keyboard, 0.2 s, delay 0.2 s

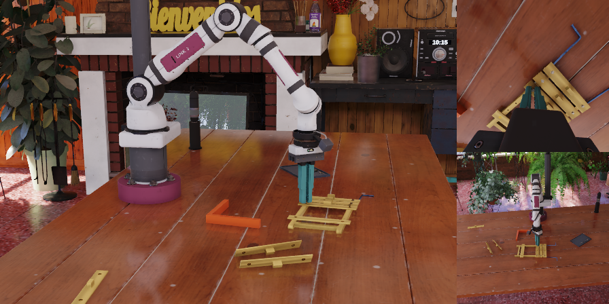R 188 486 1560, 0 100 0, 92 0 39, 6. Camera 514, 0 23 97, 100 1 0

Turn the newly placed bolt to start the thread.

> k1 e24 x2
